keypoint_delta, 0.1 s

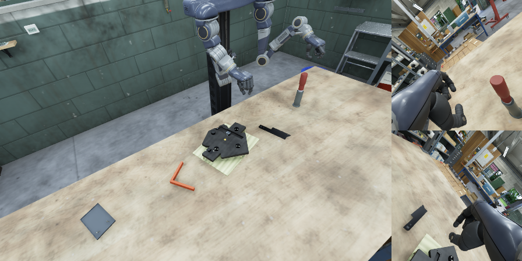R 195 550 837, 14 96 -23, 81 -24 -54, 5, tips 15 33 124, 16 61 125, 6 44 74, -10 40 66, -21 39 59. L 650 549 1112, 13 97 -21, -49 25 83, 17, tips 17 -24 107, 17 -69 108, 6 -43 74, -10 -40 66, -21 -39 60. Base. Camera 829, -8 68 73, 99 12 0

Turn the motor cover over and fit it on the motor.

R500500500t500500500i500500500m500500500r500500500l500500500 L498500499t499500500i500500500m500500500r500500500l501500499 B500500500
